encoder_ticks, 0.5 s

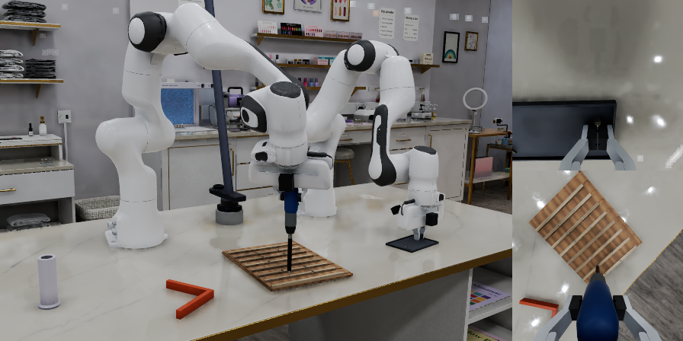R joints 14 12 3 120 20 59 -126, 567 -156 224, -23 26 -94, 76 65 0, 34. L joints -17 25 7 144 -16 11 10, 503 415 16, 0 0 -100, -10 100 0, 1. Camera 1574 -923 509, -82 54 -17, 55 84 1
2211,2181,2079,3409,2278,2714,615,34,1855,2335,2126,3691,1872,2172,2162,1

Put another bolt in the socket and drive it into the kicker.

2169,2193,2123,3414,2270,2698,617,0,1855,2335,2126,3690,1871,2172,2162,3
